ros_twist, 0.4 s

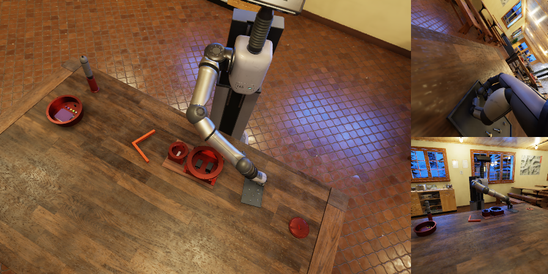R 458 144 0, 0 4 -100, 0 100 4, 4, tips 15 28 90, 15 51 91, 5 36 62, -8 34 55. Base. Camera 979 -151 1168, -52 1 -85, -15 98 10

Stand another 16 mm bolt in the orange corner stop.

twist: {linear: {x: 0.001, y: 0.000, z: -0.005}, angular: {x: 0.00, y: 0.00, z: 0.00}}
gripper: {position: 0.000}
thumb: {thumb_x: 0.000, thumb_y: 0.010, thumb_z: -0.001}
index: {index_x: 0.000, index_y: -0.004, index_z: -0.003}
middle: {middle_x: 0.000, middle_y: 0.000, middle_z: 0.000}
ring: {ring_x: 0.000, ring_y: 0.000, ring_z: 0.000}
cmd_vel: {linear: {x: 0.000, y: 0.000}, angular: {z: 0.000}}
